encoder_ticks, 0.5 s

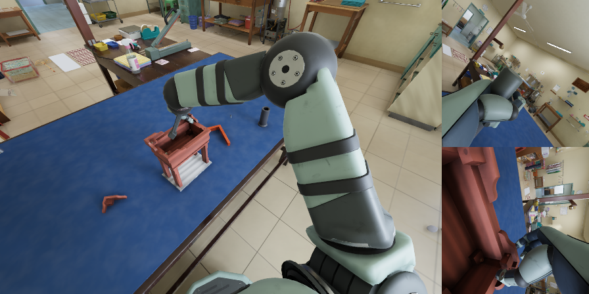R joints 135 2 36 86 41 -1 -44, 636 -104 959, 25 -44 -86, 89 46 2, 27, tips 12 12 105, 12 66 105, 6 37 62, -8 33 56. L joints 148 61 24 80 -29 -31 34, 591 307 1213, 17 -98 5, -99 -17 -3, 0, tips 29 -55 85, 17 -33 56, 5 -32 55, -8 -30 51. Torso joints 627. Base. Head -23 48. Camera 128 -28 1358, 62 -26 -74, -38 -92 0
3589,2071,2463,3028,2509,2038,1548,27,12,12,105,12,66,105,6,37,62,-8,33,56,3737,2738,2317,2959,1715,1693,2438,0,29,-55,85,17,-33,56,5,-32,55,-8,-30,51,627,0,0,2048,1791,2594

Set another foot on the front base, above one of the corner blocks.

3653,2063,2489,3044,2539,1988,1561,27,13,12,105,13,66,105,6,37,63,-8,33,56,3741,2737,2315,2960,1717,1692,2437,0,28,-57,84,18,-39,48,5,-39,47,-9,-38,45,627,0,0,2048,1793,2594
